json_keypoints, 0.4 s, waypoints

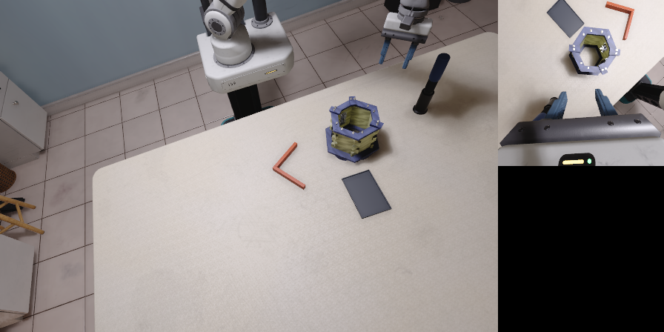R 447 423 275, 13 -19 -97, -60 -80 7, 54. Base. Camera 1062 -42 937, -53 -2 -85, 23 96 -17
{"arm": {"points": [430.8, 445.4, 392.2, 468.8, 451.8, 272.8, 424.5, 393.2, 278.2]}, "base": [0.0, 0.0, 0.000]}

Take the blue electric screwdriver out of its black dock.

{"arm": {"points": [442.4, 553.0, 394.5, 454.4, 585.3, 273.8, 442.7, 512.6, 275.6]}}
